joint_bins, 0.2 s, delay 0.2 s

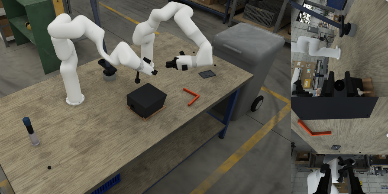R joints 53 -5 -16 130 65 41 79, 422 57 261, 1 76 -64, -100 0 -1, 26. L joints 6 28 -20 105 37 122 124, 386 254 209, -73 -64 -24, 0 34 -94, 16. Camera 1377 -847 1172, -57 50 -65, 66 75 1

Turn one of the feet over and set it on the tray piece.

128 129 128 127 127 130 128 75 130 128 136 128 153 128 128 30
